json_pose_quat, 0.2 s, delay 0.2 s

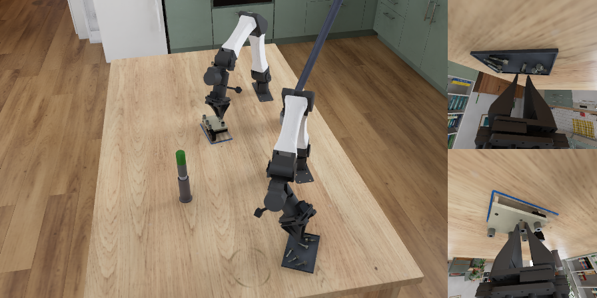R 310 -29 60, 25 29 -93, -74 67 1, 14. L 176 678 40, -43 47 -77, -74 -67 1, 17. Camera 510 1535 1064, -11 -79 -60, -99 16 -4
{"right": {"position": [0.310, -0.029, 0.060], "rotation": [0.175, -0.396, 0.898, 0.081], "gripper": 0.014}, "left": {"position": [0.176, 0.678, 0.040], "rotation": [0.135, -0.859, 0.385, 0.309], "gripper": 0.017}}

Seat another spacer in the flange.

{"right": {"position": [0.311, -0.028, 0.057], "rotation": [0.176, -0.407, 0.893, 0.079], "gripper": 0.010}, "left": {"position": [0.176, 0.680, 0.033], "rotation": [0.139, -0.859, 0.384, 0.309]}}
